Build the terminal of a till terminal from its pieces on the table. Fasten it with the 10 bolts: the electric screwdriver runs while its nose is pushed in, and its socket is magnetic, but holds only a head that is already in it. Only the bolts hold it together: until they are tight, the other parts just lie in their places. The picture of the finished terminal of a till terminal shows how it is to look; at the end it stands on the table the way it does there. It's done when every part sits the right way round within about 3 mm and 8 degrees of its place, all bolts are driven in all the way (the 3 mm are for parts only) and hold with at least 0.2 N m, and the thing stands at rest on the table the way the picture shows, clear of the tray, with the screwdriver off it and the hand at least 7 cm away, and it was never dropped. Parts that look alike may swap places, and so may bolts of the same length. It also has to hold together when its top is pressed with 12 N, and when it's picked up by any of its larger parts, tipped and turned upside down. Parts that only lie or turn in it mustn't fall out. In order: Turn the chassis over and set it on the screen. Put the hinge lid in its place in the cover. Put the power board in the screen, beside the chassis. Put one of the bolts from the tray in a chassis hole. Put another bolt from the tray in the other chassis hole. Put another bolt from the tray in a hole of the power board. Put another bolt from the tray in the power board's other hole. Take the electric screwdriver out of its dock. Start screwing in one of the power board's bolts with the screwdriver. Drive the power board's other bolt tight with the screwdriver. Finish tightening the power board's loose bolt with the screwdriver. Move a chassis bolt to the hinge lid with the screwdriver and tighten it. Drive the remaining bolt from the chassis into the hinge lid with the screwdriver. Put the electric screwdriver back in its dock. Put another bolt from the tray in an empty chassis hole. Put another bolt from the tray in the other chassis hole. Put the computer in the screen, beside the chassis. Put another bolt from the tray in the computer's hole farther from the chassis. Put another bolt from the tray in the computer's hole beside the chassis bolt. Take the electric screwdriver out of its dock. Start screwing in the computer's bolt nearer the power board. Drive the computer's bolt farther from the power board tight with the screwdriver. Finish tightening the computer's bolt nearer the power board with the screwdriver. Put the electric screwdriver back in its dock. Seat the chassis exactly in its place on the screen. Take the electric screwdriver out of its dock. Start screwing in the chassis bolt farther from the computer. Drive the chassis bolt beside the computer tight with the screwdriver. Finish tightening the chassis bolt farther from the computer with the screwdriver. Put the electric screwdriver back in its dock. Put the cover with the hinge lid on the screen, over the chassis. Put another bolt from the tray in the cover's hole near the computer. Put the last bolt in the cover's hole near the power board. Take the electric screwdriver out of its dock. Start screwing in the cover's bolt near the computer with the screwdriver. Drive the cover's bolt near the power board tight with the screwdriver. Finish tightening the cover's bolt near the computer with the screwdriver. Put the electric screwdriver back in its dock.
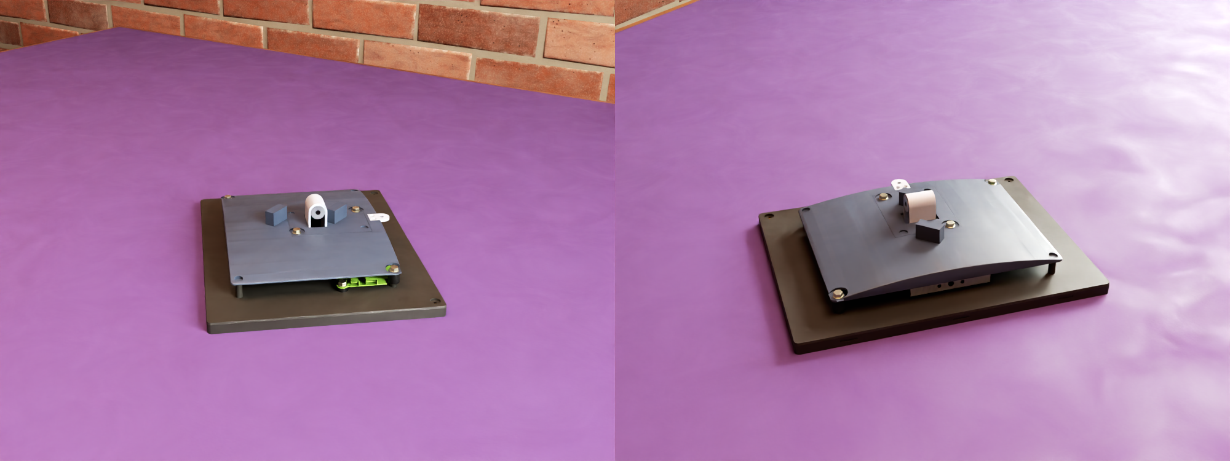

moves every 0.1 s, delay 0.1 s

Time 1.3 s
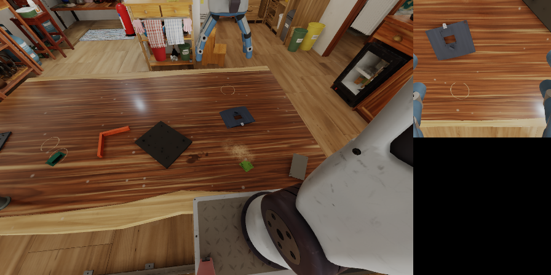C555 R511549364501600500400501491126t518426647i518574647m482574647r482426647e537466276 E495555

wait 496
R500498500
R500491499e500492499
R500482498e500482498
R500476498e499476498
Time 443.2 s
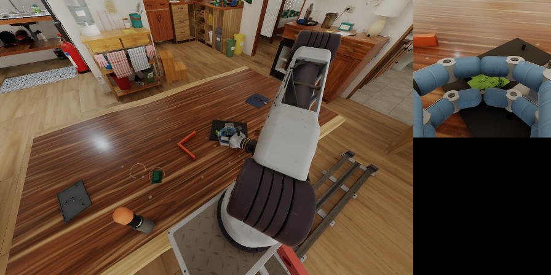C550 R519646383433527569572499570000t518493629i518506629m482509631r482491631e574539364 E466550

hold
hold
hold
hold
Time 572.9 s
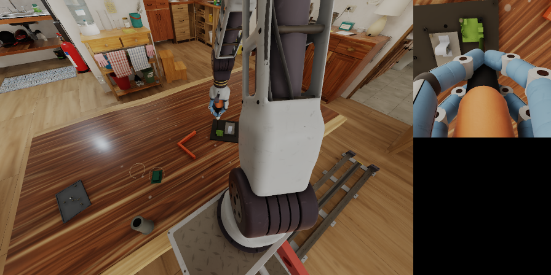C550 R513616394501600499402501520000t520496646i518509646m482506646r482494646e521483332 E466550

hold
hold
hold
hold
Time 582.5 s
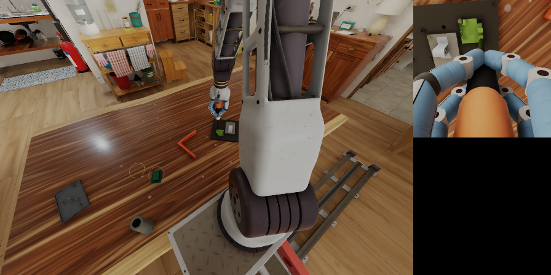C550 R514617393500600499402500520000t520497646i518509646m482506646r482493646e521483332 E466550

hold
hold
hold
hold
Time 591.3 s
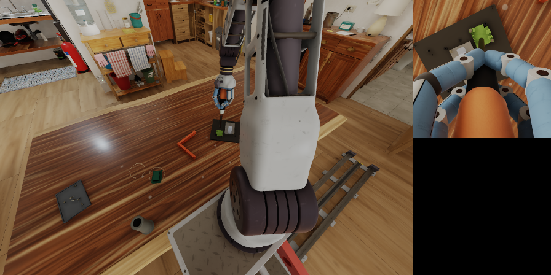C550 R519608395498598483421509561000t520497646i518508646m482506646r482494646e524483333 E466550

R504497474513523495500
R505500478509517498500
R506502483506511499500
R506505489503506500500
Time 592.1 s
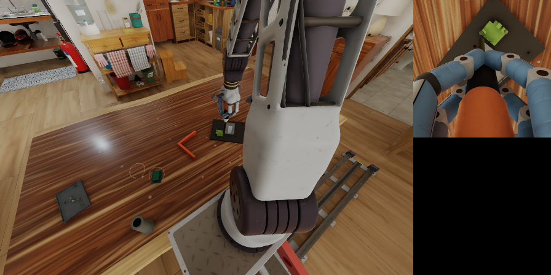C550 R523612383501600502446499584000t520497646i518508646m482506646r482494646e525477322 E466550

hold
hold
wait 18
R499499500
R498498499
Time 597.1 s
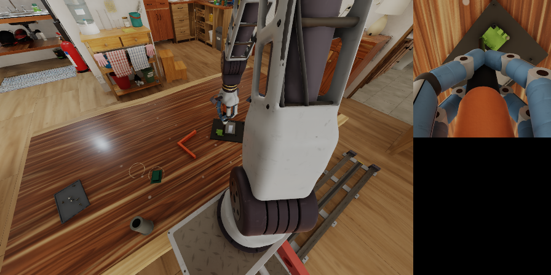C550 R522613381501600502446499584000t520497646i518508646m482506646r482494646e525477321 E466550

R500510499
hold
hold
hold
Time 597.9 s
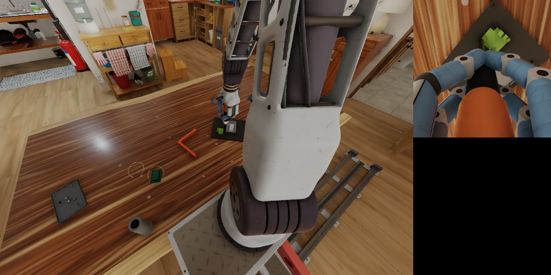C550 R522612380501600502446499584000t520497646i518508646m482506646r482494646e525476320 E466550

hold
hold
hold
hold
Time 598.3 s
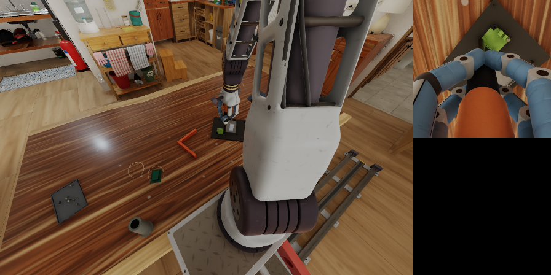C550 R522612380501600502446499584000t520497646i518508646m482506646r482494646e525476320 E466550

hold
hold
hold
hold
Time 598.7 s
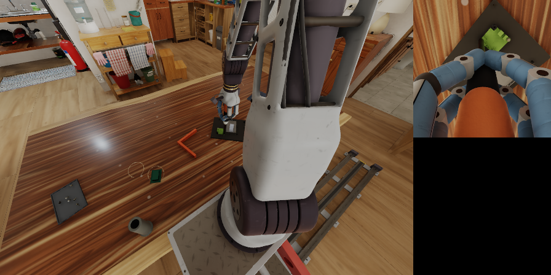C550 R522612380501600502446499584000t520497646i518508646m482506646r482494646e525476320 E466550

hold
hold
hold
hold
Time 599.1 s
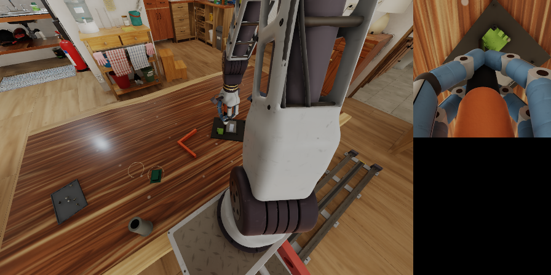C550 R522612380501600502445499584000t520497646i518508645m482507646r482494646e525476320 E466550

hold
hold
hold
hold
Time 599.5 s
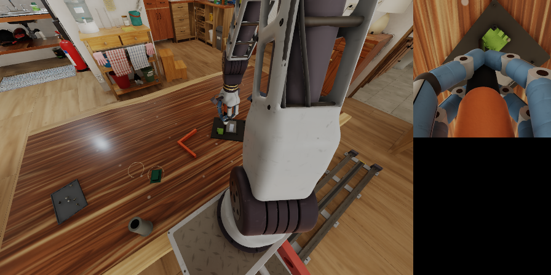C550 R522612380501600502446499584000t520497646i518508646m482506646r482494646e525476320 E466550

hold
hold
hold
hold
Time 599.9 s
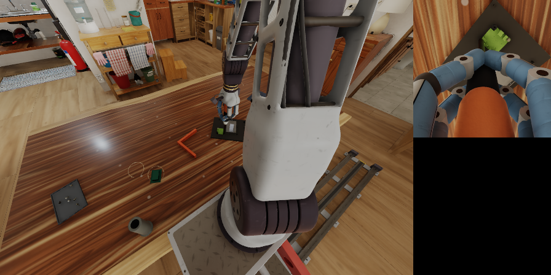C550 R522612380501600502446499584000t520497646i518508646m482506646r482494646e525476320 E466550

hold
hold
hold
hold
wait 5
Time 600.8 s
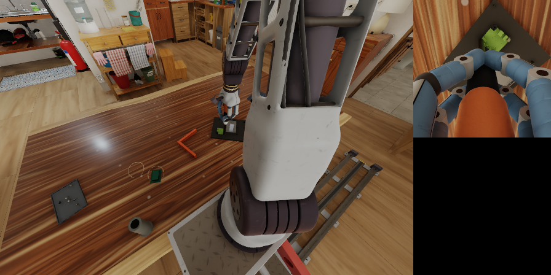C550 R522612380501600502446499584000t520497646i518508646m482506646r482494646e525476320 E466550

hold
hold
hold
R501500499
R501497499
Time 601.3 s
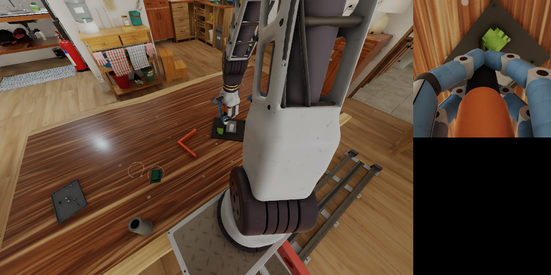C550 R522612380501600502446499584000t520497646i518508646m482506646r482494646e525476320 E466550

R500497500
hold
R500500500500500499500
hold
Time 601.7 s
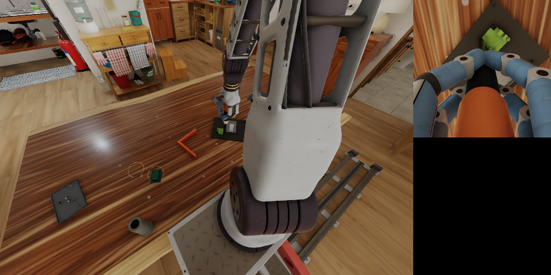C550 R522611380501600502446499584000t520497646i518508646m482507646r482494646e525476319 E466550

hold
hold
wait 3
R503501500500500501500
R506501499501500504500
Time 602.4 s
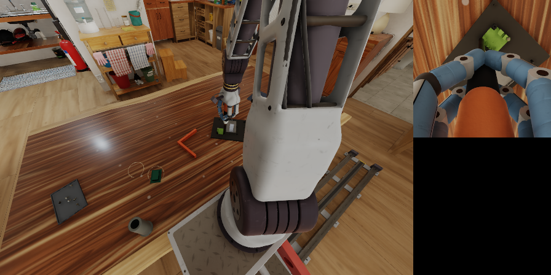C550 R522611380501600502446499584000t520497646i518508646m482506646r482494646e525476319 E466550

R509501497501500507500
R512502496502501510500
R515503496502501512500
R518504496503500513500
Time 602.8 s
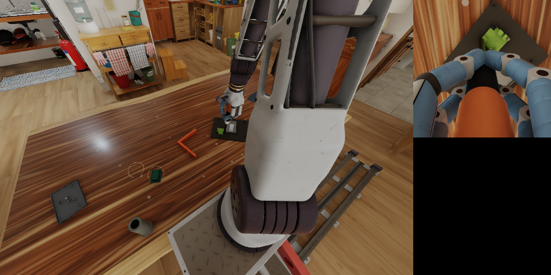C550 R526612379489599504447490584000t520497646i518508646m482507646r482494646e531475318 E466550

R518506496503500514500
R518506497503500514500
R517506497502500512500
R515506498502500510500
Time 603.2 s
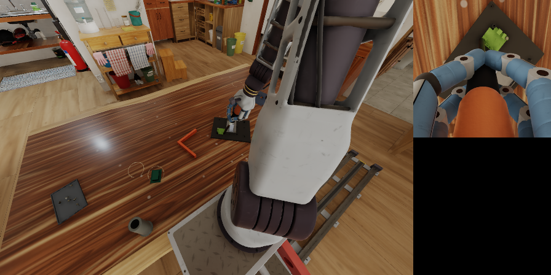C550 R533613378469595509450476583000t520497646i518509646m482506646r482494646e540477320 E466550

R510505499502500508500
R507503499501500505500
R504499499
R503496499
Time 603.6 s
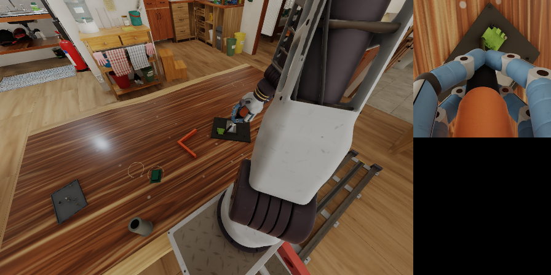C550 R536614377459591511453469583000t520498646i518509646m482506646r482494646e544478322 E466550

R503493499
R503493500
R502494500
R500497500
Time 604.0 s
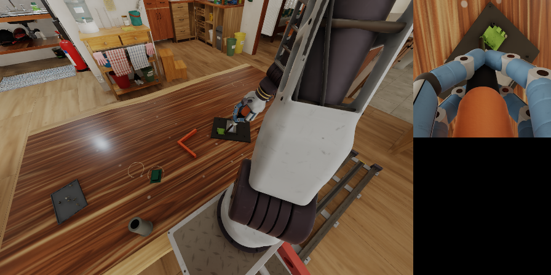C550 R538612377460591510453470583000t520497646i518509646m482506646r482494646e544477320 E466550

hold
hold
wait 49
R501495500
R501489500
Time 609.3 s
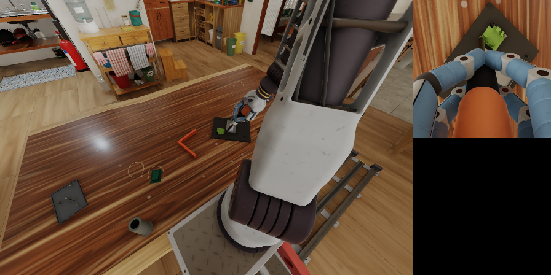C550 R537612377460591510453470583000t520497646i518509646m482506646r482494646e544477319 E466550

R504486502
R509486506498499500500
R513488514494497499500
R513492521490495497500
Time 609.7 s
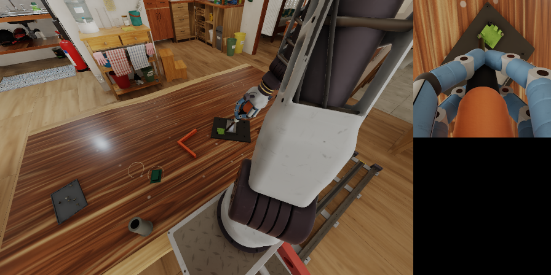C550 R540606379460591508452471583000t520497646i518509646m482506646r482494646e544477318 E466550

R508495527485494493500
R502495530482495488500
R499496529483497484500
R499497524487499483500
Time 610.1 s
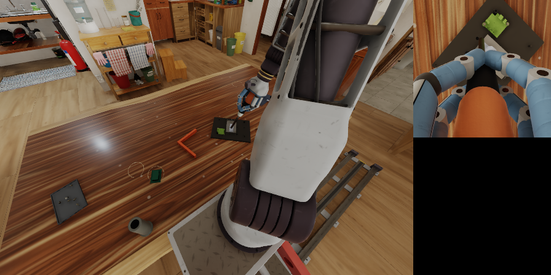C550 R543604389472595485444496583000t520498646i518509646m482506646r482494646e542483331 E466550

R503502517492500487500
R507508512496500493500
R507512506498500497500
R504512502
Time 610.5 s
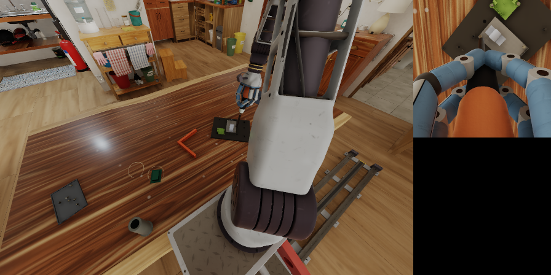C550 R545606395487596474444514582000t520498646i518509646m482506646r482494646e540488339 E466550

R501507500
hold
R500500500
hold
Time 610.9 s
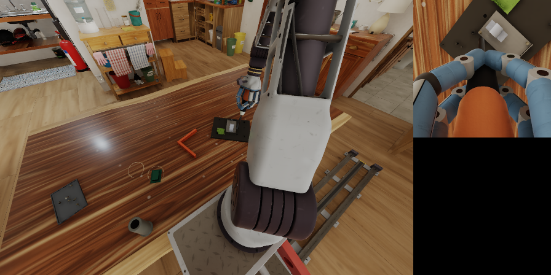C550 R546609396487596474445515582000t520498646i518509646m482506646r482494646e540489340 E466550

hold
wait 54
R500496500
R499492500
R499487501
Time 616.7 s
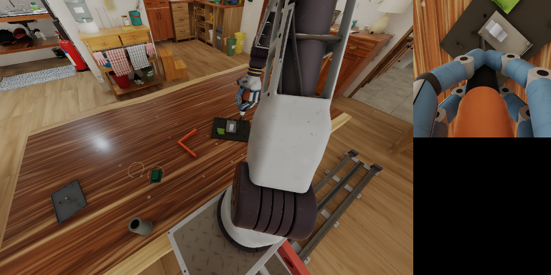C550 R546608396487596474445515582000t520498646i518509646m482506646r482494646e540489339 E466550

R500484501
R501484500
R501487499
R500493500
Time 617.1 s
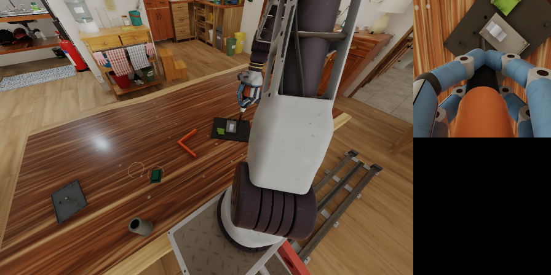C550 R546603396487596474445515582000t520498646i518509646m482506646r482494646e540487337 E466550

hold
hold
hold
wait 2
B500496500
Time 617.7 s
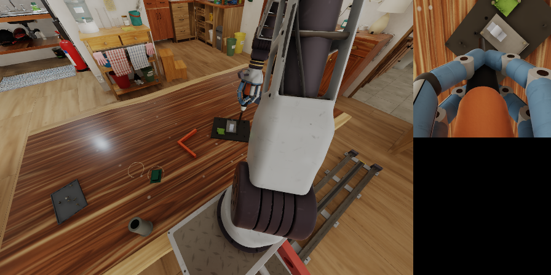C550 R546602396487596474445515582000t520498646i518509646m482506646r482494646e539487337 E466550

B500488500
B500477500
B499467501
B499458501
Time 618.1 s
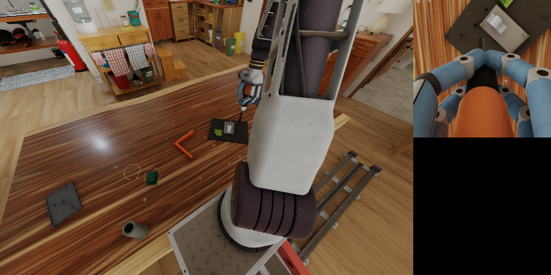C550 R546602396487596474445515582000t520498646i518509646m482506646r482494646e540487337 E466550

B499450501
B499444500
B498438501
B498434501
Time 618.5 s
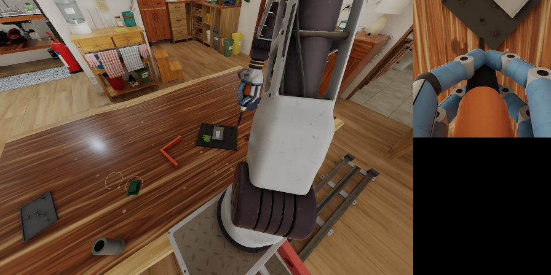C550 R546602396487596474445515582000t520498646i518509646m482506646r482494646e540487337 E466550

B499430501
B499429501
B498429501
B498430501
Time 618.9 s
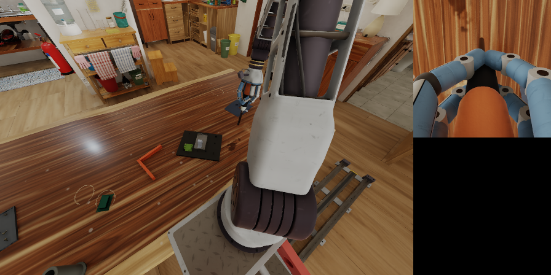C550 R546602396487596474445515582000t520498646i518509646m482506646r482494646e536487335 E466550

B498432501
B498436501
B498442501
R500499500 B498448501
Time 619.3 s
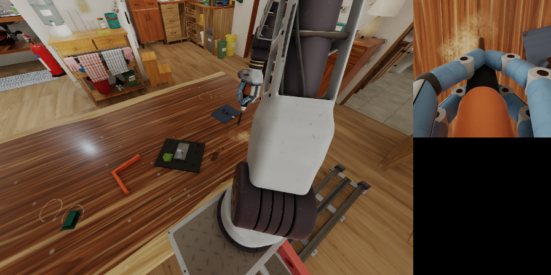C550 R546602396487596474445515582000t520498646i518509646m482506646r482494646e539487337 E466550

B499456501
B499464500
B499474500
B500484500
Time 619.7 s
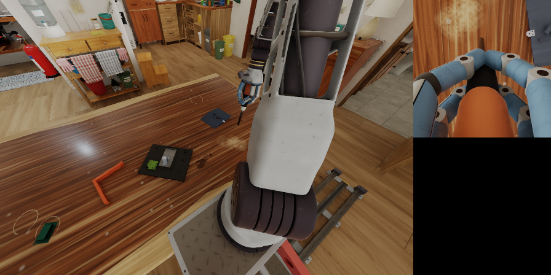C550 R546602396487596474445515582000t520498646i518509646m482506646r482494646e539487337 E466550

B500493500
hold
hold
hold
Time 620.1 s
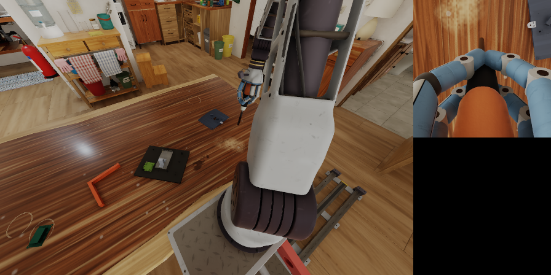C550 R546602396487596474445515582000t520498646i518509646m482506646r482494646e540487337 E466550

hold
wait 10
R498499499
R493499496500501499500
R484499491499502497500
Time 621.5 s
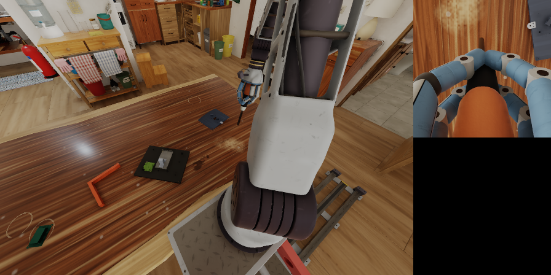C550 R545602395488596474445515582000t520498646i518509646m482506646r482494646e539486336 E466550

R469499483498504493500
R456499477498506489500
R445499473499509485500
R439499470501511481500
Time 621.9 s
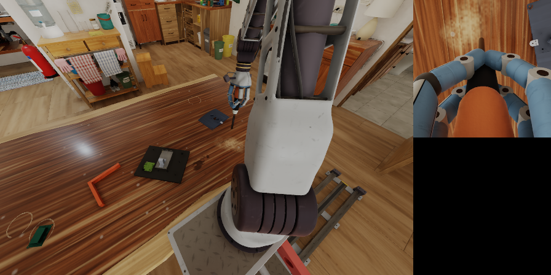C550 R528602386500596473455524586000t520498646i518509646m482506646r482494646e528482331 E466550

R436498465504512480500
R437497461508513480500
R438499457511513482500
R439501453514512484500
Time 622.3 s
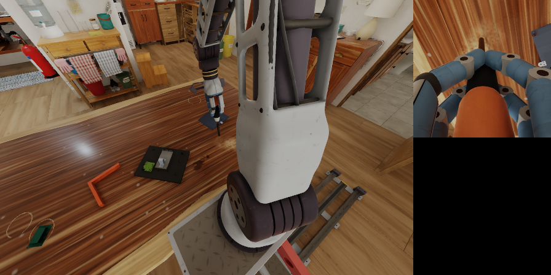C550 R506601373521596479476526594000t520498646i518509646m482506646r482494646e515478322 E466550

R444501451517512488500
R448501449520511491500
R451502448521511495500
R453502447522510499500
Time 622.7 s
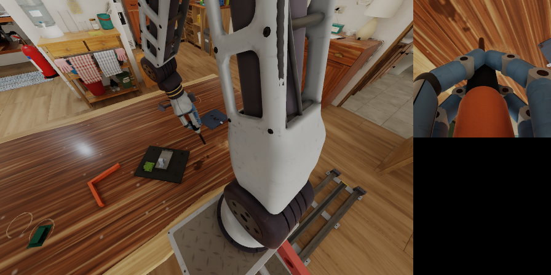C550 R480603351536593503495499600000t520498646i518509646m482506646r482494646e501473303 E466550

R458501448521510503500
R462500449520509507500
R465502452518508509500
R467504455515507510500
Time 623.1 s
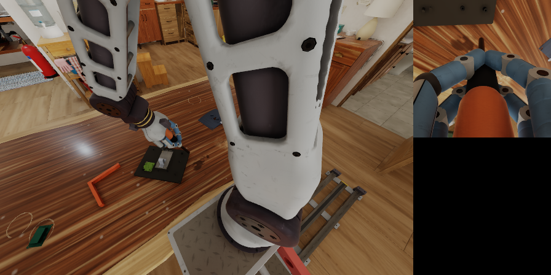C550 R464603330531591527508469595000t520497646i518508646m482506646r482494646e497471289 E466550

R466506460511505510500
R467506466507503508500
R469508474503502505500
R475510482501502502500
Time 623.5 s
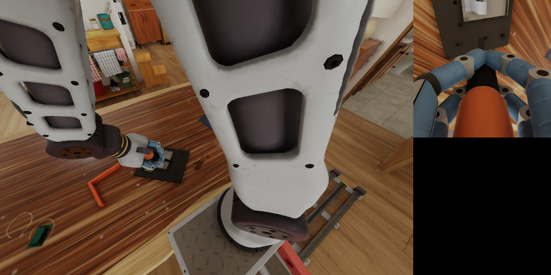C550 R450606316523590537517459590000t520497646i518508646m482506646r482494646e490473282 E466550

R485510490500501501500
R494508496
R499504499
hold
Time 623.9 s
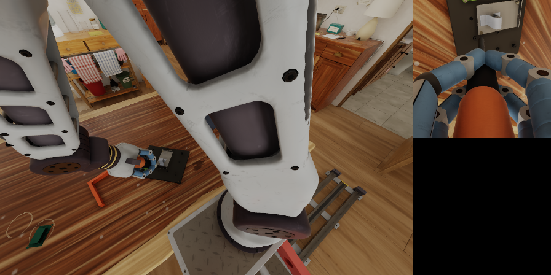C550 R446610313523590537518459589000t520497646i518508646m482506646r482494646e484475282 E466550

hold
hold
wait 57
R501499502499499502500
R503499505497499505500
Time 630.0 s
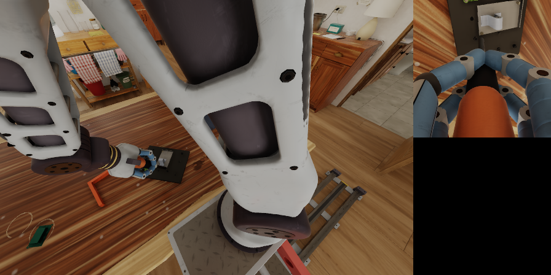C550 R446610313522590537518459590000t520497646i518508646m482506646r482494646e485475282 E466550

R505499508496499506500
R506499509496498506500
R504499506498498505500
hold
